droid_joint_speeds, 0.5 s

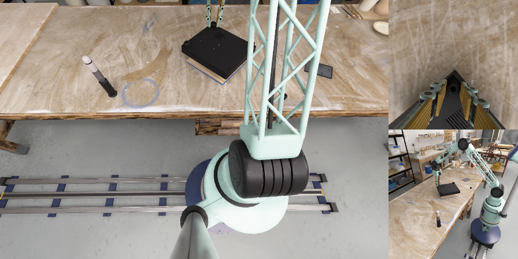R joints 22 41 89 0 51 3, 818 -323 129, 0 0 -100, -43 -90 0, 33. Torso joints 6. Base. Head -26 65. Camera 35 183 653, 38 -19 -91, -44 -90 0

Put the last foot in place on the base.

[0.00, -0.02, -0.01, 0.00, 0.03, 0.00, 0.74, 0.000, 0.000, 0.000, 0.000, 0.00, 0.00]
